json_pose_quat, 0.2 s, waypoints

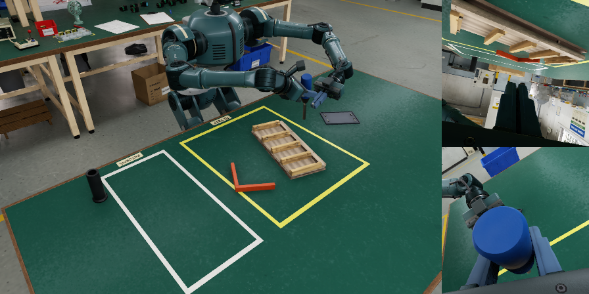R 610 -50 1013, 14 90 -41, 95 -24 -21, 35. L 559 73 891, 8 -91 -42, 100 9 0, 2. Base. Camera 1223 -915 1535, -63 49 -60, 62 78 -1
{"right": {"position": [0.610, -0.050, 1.013], "rotation": [0.399, -0.695, -0.470, -0.370], "gripper": 0.035}, "left": {"position": [0.559, 0.073, 0.891], "rotation": [0.398, 0.568, 0.621, -0.366], "gripper": 0.002}, "base": [0.000, 0.000, 0.000]}

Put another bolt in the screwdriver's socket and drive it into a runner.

{"right": {"position": [0.590, -0.021, 1.043], "rotation": [0.392, -0.676, -0.493, -0.382], "gripper": 0.001}, "left": {"gripper": 0.000}}
